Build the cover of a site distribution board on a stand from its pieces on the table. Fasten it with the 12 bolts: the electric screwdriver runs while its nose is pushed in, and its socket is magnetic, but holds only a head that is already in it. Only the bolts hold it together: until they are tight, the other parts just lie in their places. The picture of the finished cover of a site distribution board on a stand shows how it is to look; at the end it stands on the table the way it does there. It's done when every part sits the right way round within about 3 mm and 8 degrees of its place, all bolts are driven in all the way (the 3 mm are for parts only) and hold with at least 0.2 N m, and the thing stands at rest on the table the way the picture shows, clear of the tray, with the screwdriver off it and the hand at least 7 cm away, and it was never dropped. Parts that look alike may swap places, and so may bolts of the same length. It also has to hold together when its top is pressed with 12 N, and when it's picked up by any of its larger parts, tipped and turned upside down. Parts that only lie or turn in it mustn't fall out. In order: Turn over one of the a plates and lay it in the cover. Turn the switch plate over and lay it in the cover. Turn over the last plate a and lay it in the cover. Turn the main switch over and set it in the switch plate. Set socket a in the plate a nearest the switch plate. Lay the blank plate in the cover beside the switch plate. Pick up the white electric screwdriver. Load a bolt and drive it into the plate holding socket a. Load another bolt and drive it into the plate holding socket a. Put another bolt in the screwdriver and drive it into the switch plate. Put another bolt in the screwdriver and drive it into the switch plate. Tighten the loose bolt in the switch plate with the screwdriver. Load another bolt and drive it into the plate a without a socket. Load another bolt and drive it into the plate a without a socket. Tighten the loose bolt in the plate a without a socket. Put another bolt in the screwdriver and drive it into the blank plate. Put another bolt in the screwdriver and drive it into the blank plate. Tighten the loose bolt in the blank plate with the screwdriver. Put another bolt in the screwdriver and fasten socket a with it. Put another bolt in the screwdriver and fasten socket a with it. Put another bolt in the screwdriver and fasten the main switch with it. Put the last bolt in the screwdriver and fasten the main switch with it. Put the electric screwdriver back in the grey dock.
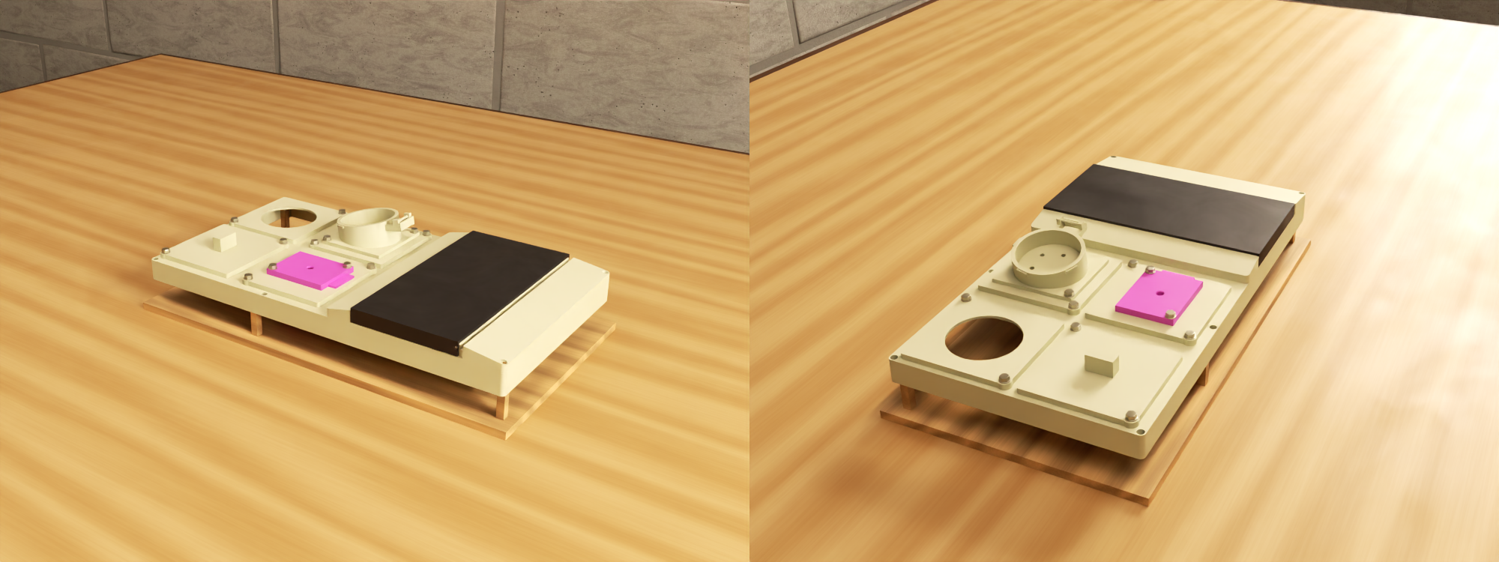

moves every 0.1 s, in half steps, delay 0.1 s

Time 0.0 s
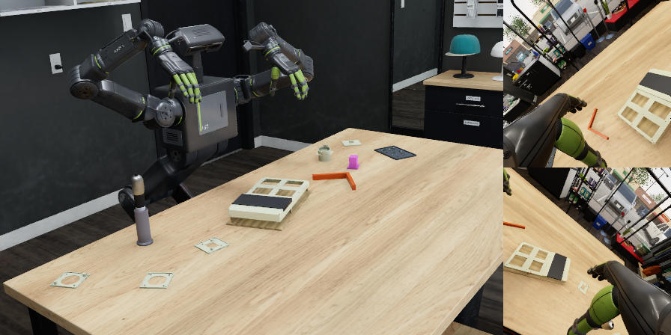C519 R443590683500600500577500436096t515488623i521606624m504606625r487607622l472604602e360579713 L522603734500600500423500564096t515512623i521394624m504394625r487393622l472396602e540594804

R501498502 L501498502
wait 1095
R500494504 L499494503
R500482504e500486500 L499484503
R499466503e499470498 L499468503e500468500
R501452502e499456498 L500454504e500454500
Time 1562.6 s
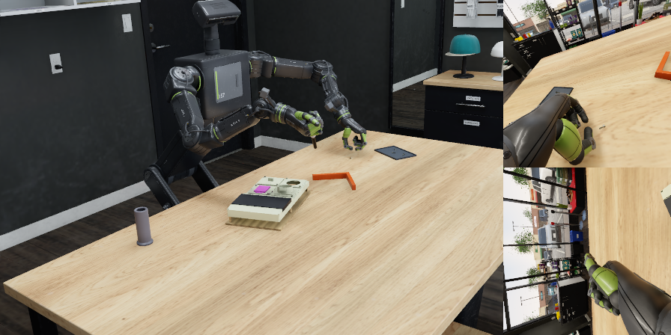C519 R552610685596474493512564424000t557599578i522532566m505528563r489527562l472538571e444640740 L590678801487594469413504549001t518465607i518441608m506457574r490460566l479461559e569615903

L498498501
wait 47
L497496499502500496500
L494496499507498496500
L494496499507498496500
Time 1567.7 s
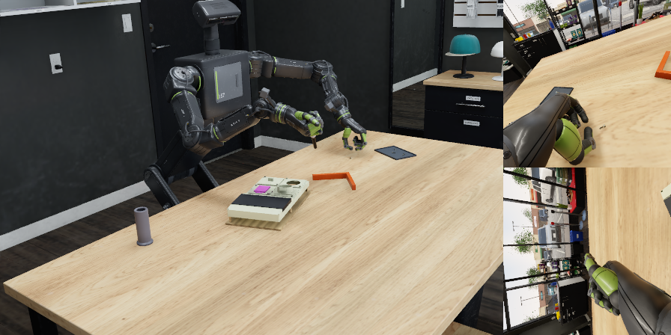C519 R552610685596473493512563424000t557599578i522532566m505528563r489527562l472538571e444640740 L590678801488595470413505549001t518465607i518441608m506457574r490460566l479461559e569615902

L496498500507498496500
L496498500507498496500
L494496499505498497500
hold
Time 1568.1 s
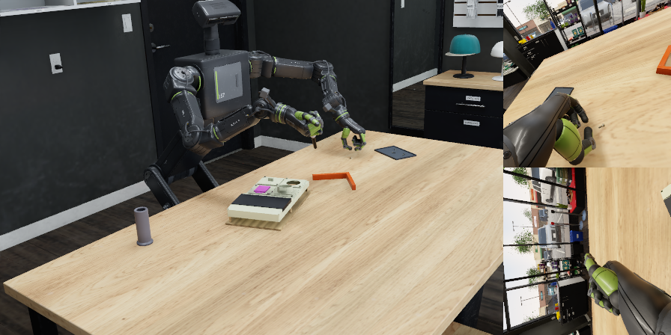C519 R552610685596473493512564424000t557599578i522532566m505528563r489527562l472538571e444640740 L589678801491596475412504548001t518465607i518441608m506457574r490460566l479461559e570614900

hold
hold
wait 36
L498500501
L496504498
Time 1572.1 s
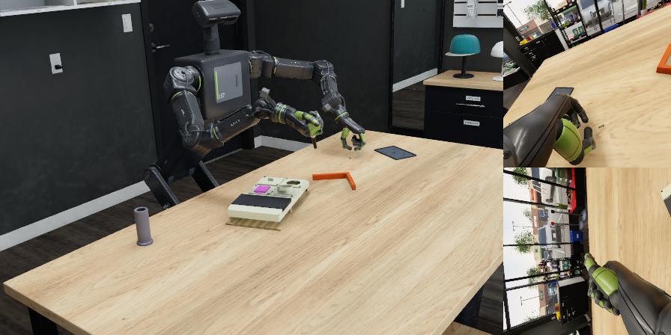C519 R552610685596473493512564424000t557599578i522532566m505528563r489527562l472538571e444640740 L589678800492597475412504547001t518465607i518441608m506457574r490460566l479461559e570614899

L493508493500502500500
L491514485
L487520482499502498500
L488520488
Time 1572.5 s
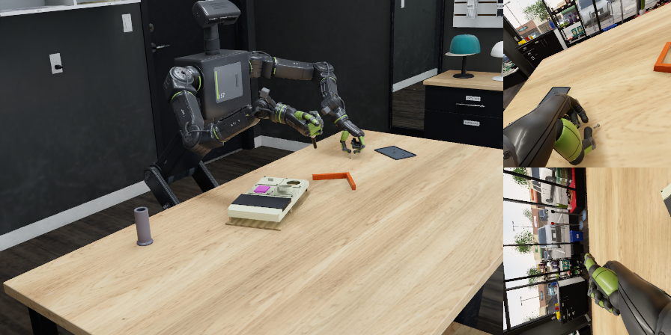C519 R552610685596474493512564424000t557599578i522532566m505528563r489527562l472538571e444640740 L587682797491597475413505549001t518465607i518441608m506457574r490460566l479461559e570617896

L494516494
L498512497
L497510499
L498508501
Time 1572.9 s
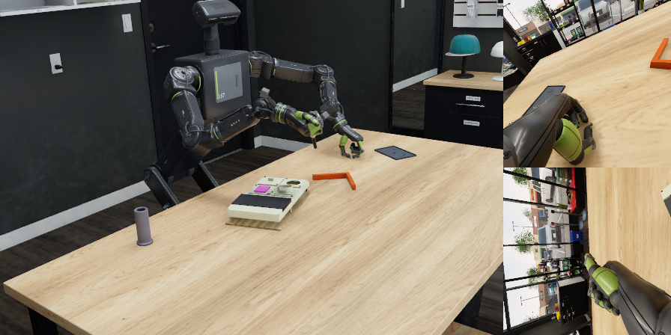C519 R552610685596473493512564424000t557599578i522532566m505528563r489527562l472538571e444640740 L587685796492596475413505549001t518465606i518441608m506457574r490460566l479461559e569619895

Lt500501500
L499506503
Lt499499501i500504500
Lt499497501i500505500
hold
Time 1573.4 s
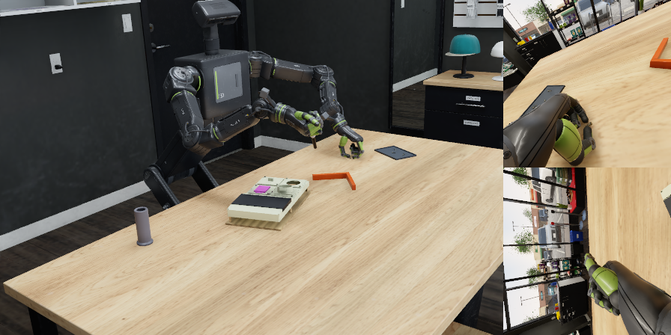C519 R552610685596473493512563424000t557599578i522532566m505528563r489527562l472538571e444640740 L586685796492596475413505549000t518464605i518442608m506457574r490460566l479461559e569619895

Lt500497501i501505500
Li501505500
hold
Lt500502500i500501499
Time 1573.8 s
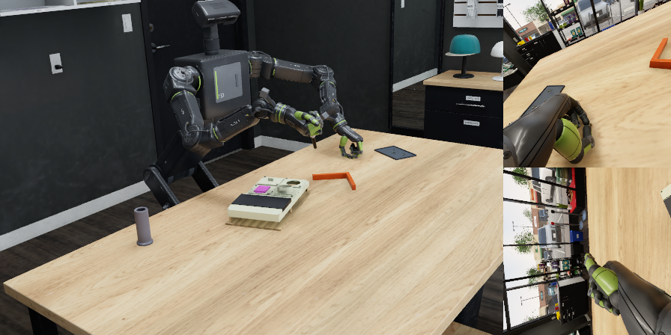C519 R552610685596473493512563424000t557599578i522532566m505528563r489527562l472538571e444640740 L586685796492596475413505549000t518461605i519448608m506457574r490460566l479461559e569619895

Lt500500499i500502498m500500498r500500498l500500498
Lm500500497r500500497
Ll501500497
Lt500499501m500500497r500500497
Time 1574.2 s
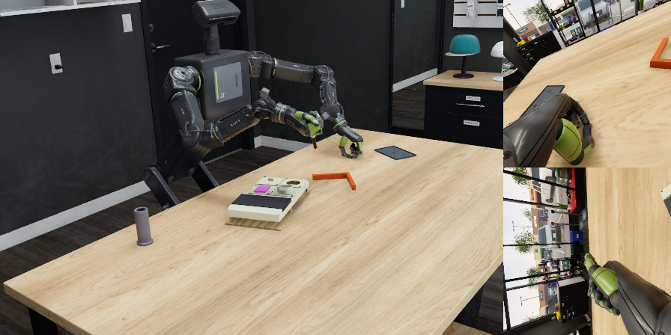C519 R552610684596473493512564424000t557599578i522532566m505528563r489527562l472538571e444640740 L587685796492596475413505549000t518462604i519449607m506457573r490460564l479461558e569619895

Lm500500497l500499498
Lr500499498
L499500503m500499498l500499499
L499498503m500499498r499499499
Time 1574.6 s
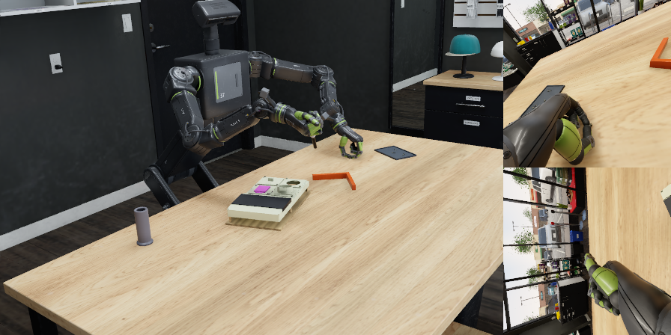C519 R552610685596473493512563424000t557599578i522532566m505528563r489527562l472538571e444640740 L587685796492596475413505549000t518462605i519449607m506457569r490460561l479460555e569619895

L498494501t500499500l500500499
L498488501
L498482501
L499478503t500498500e504484500
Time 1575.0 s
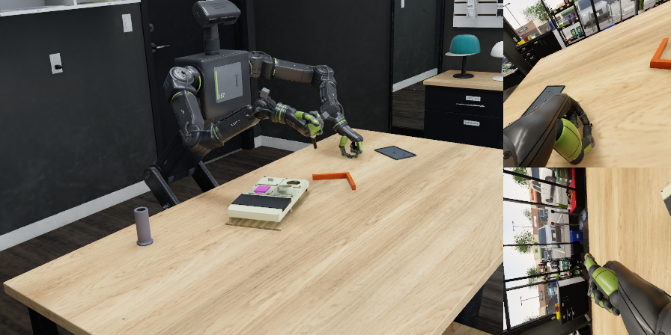C519 R552610684596473493512564424000t557599578i522532566m505528563r489527562l472538571e444640740 L587684796492596475413505549000t518462605i519449607m506456567r490459560l478460554e569618895

L498480501
L498484501
L498490501
Li501503499
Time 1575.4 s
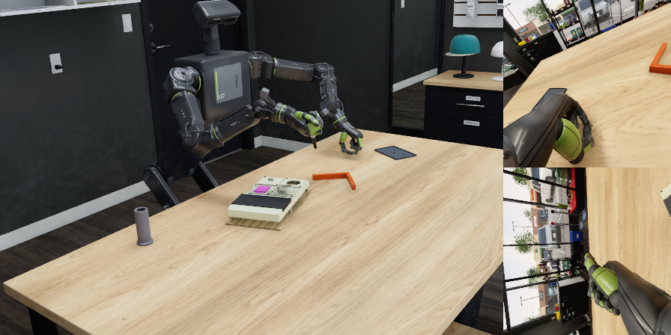C519 R552610685596473493512564424000t557599578i522532566m505528563r489527562l472538571e444640740 L587680796492596475413505549000t518461606i519448607m506456567r490459560l478460554e570616895

hold
hold
Lt500498499i500502499
hold
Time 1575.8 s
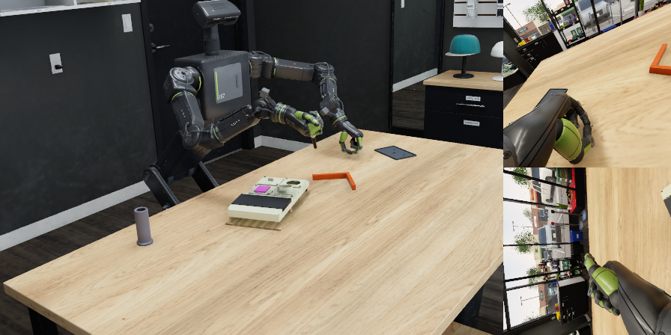C519 R552610685596473493512563424000t557599578i522532566m505528563r489527562l472538571e444640740 L587680796492596475413505549000t518462606i520449608m506456567r490459560l478460554e570616895

hold
hold
L495496496498500501500
L489496490497498502500
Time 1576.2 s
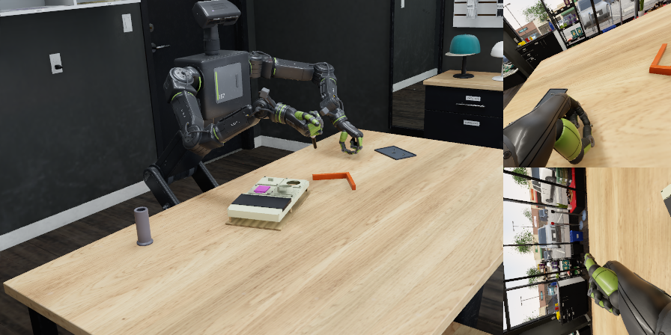C519 R552610685596473493512564424000t557599578i522532566m505528563r489527562l472538571e444640740 L587680796492596475413505549000t518461606i519449608m506456567r490459560l478460554e570616895

L478494476490496504500
L469490461484494505500
L459486445478490506500
L453486435476488507500e493528458
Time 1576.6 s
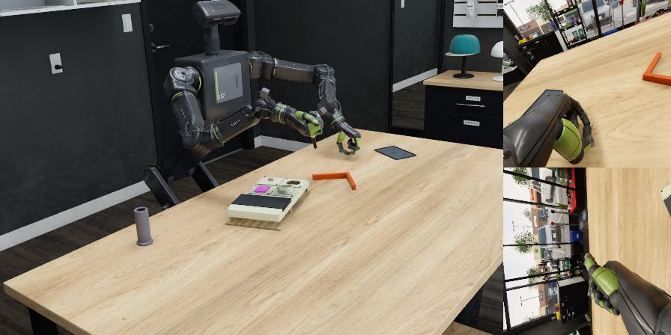C519 R552610685596473493512564424000t557599578i522532566m505528563r489527562l472538571e444640740 L581679789490594466411506545000t518461606i519449608m506456567r490459560l478460554e569620891

L450486430475490508500
L454482429475488508500
L453482431475488508500
L451482432475488508500e479532447
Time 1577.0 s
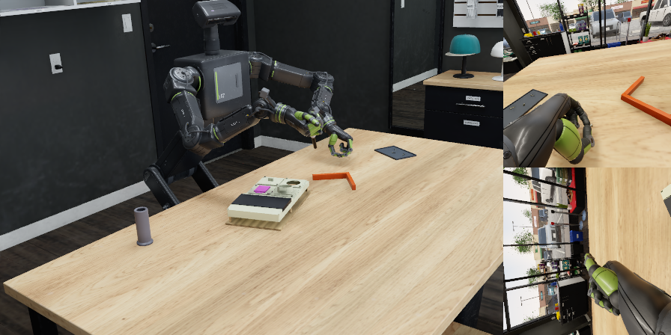C519 R552610684596473493512564424000t557599578i522532566m505528563r489527562l472538571e444640740 L571675772488585449407508535000t518461606i519449608m506456567r490459560l478460554e566628880

L448484431475488508500
L449484428474488507500
L449486428475488508500e464540438
L449484428475490508500
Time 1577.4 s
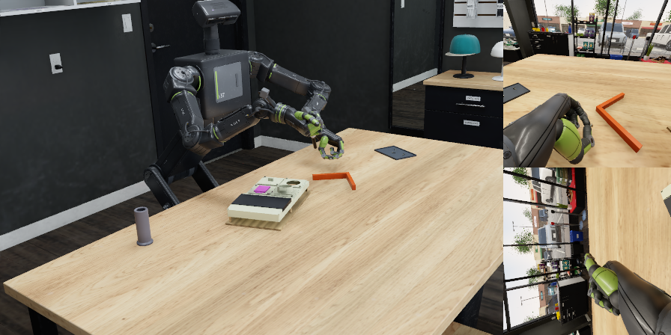C519 R552610684596473493512564424000t557599578i522532566m505528563r489527562l472538571e444640740 L560672756488573433404508525000t518461606i519449608m506456567r490459560l478460554e560635867

L453484435476490507500
L459486445478490506500e461522449
L469488461484492505500
L481490477490496504500
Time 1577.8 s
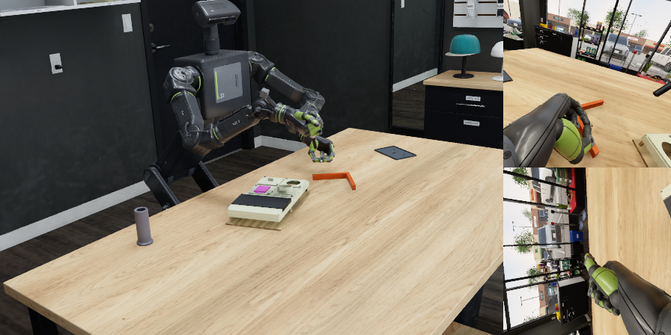C519 R552610684596473493512564424000t557599578i522532566m505528563r489527562l472538571e444640740 L551669741490560421402506517000t518461606i519449608m506456567r490459560l478460554e552641856

L489494490494498501500
hold
L499498503
hold
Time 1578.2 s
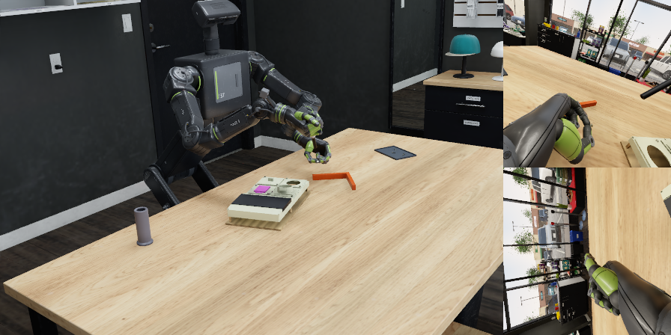C519 R552610684596473493512564424000t557599578i522532566m505528563r489527562l472538571e444640740 L549668739490557419401505516000t518461606i519449608m506456567r490459560l478460554e550642855

hold
hold
Lt500497498
hold
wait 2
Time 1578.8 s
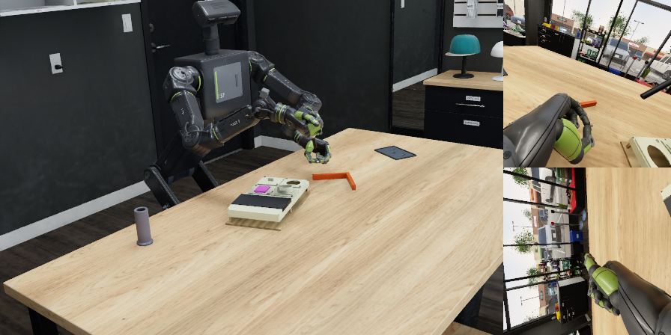C519 R552610684596473493512564424000t557599578i522532566m505528563r489527562l472538571e444640740 L549668739490557419401505516000t517461606i519449608m506456567r490459560l478460554e550642855

hold
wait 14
Lt501498499
hold
hold
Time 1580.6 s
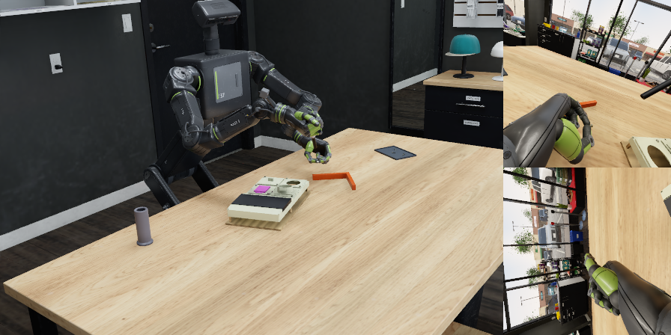C519 R552610684596473493512564424000t557599578i522532566m505528563r489527562l472538571e444640740 L549668739490557419401505516000t517461605i519449608m506456567r490459560l478460554e550642855

hold
Lt500498499
hold
hold
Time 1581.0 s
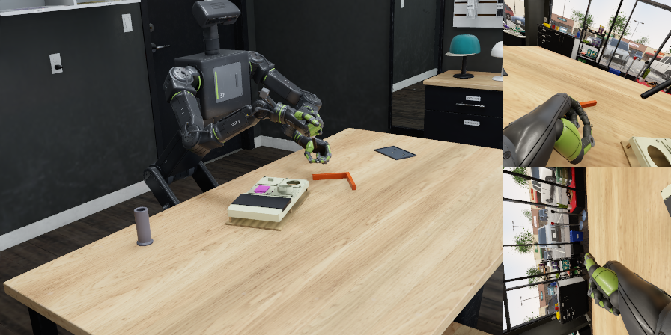C519 R552610684596473493512564424000t557599578i522532566m505528563r489527562l472538571e444640740 L549668739490557419401505516000t518461605i519449608m506456567r490459560l478460554e550642855

hold
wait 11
R501500509 L499496503499496498500
R502506515 L499496503499494498500
R506518525501502502500 L497496502500490496500
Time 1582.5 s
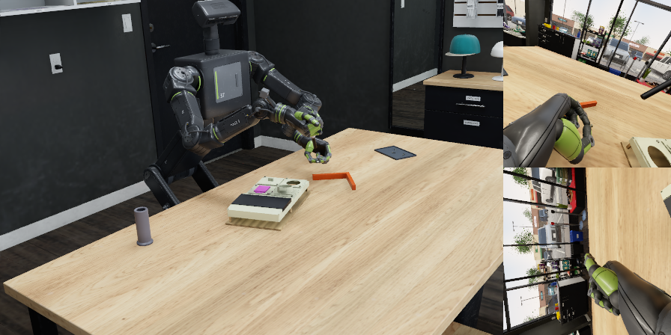C519 R552610685596473493512563424000t557599578i522532566m505528563r489527562l472538571e444640740 L549668739491557418401506514000t518461605i519449608m506456567r490459560l478460554e550642855

R509528534 L497494502499486494500
R510536543501502502500e502530522 L497496502498484492500
R509538549502502503500 L497496502498484492500
R509536549t499501500e509538534 L498496504499488494500
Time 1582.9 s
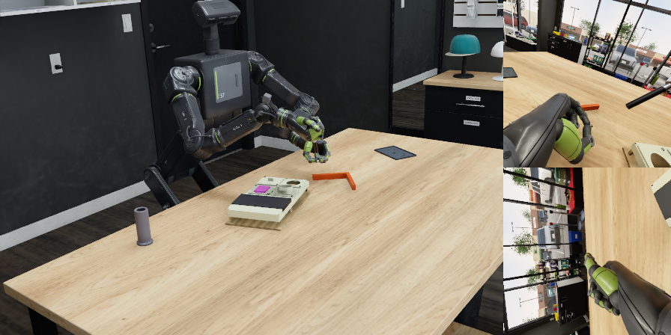C519 R554618692596475492510564424000t557599578i522532566m505528563r489527562l472538571e444648746 L549667738503556417401511504000t518461605i519449608m506456567r490459560l478460554e546644851

R511532545501502502500t498501500e517540543 L499494503498492497500
R510526536
R507518526 L499496503500498500500
R502512518
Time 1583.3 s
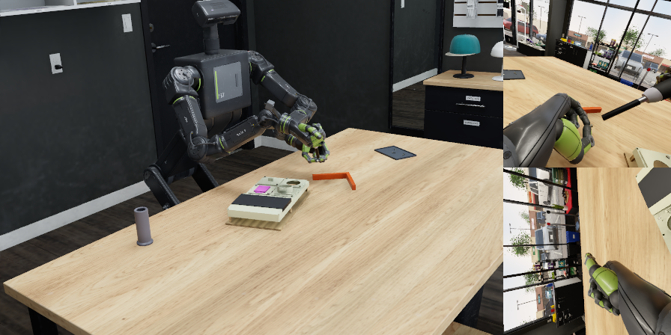C519 R556625700596476490509564424000t555600578i522532566m505528563r489527562l472538571e446655753 L549667739509556417401513499000t518461605i519449608m506456567r490459560l478460554e545644850

R500504512
hold
hold
hold
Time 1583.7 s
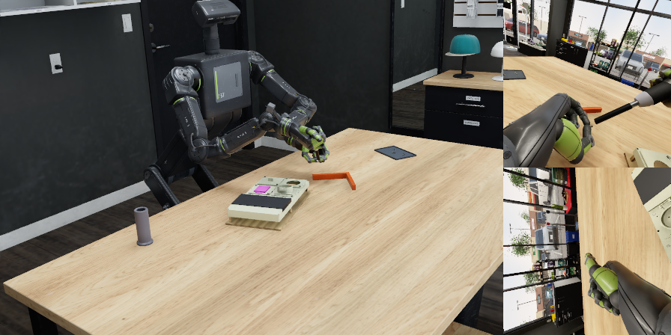C519 R556627702596475490509564424000t555600578i522532566m505528563r489527562l472538571e446656754 L549667739509556418401513498000t518461605i519449608m506456567r490459560l478460554e545644850

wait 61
L501498502497500499500
L501496502493500500500
L501496502487498501500
L502494499481496500500
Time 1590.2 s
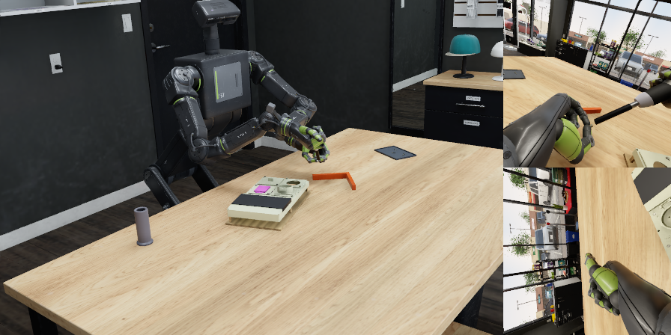C519 R556627702596475490509564424000t555600578i522532566m505528563r489527562l472538571e446655754 L549667738509553416401513497000t518461605i519449608m506456567r490459560l478460554e544645850

L502494499479496501500
L500494500484496501500
L500496500488498500500
L499496498
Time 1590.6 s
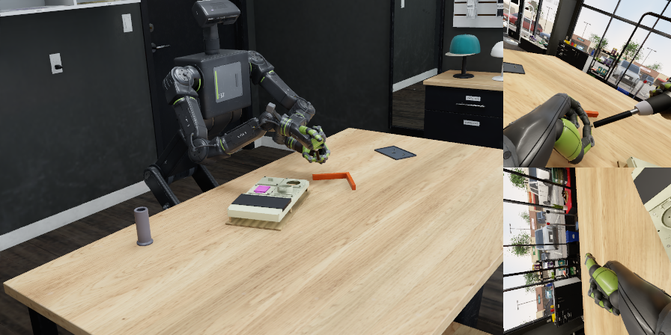C519 R556627702596475490509564424000t555600578i522532566m505528563r489527562l472538571e446655754 L550666737511542410401512493000t518461605i519449608m506456567r490459560l478460554e542648851

hold
L498496501
hold
L499496503
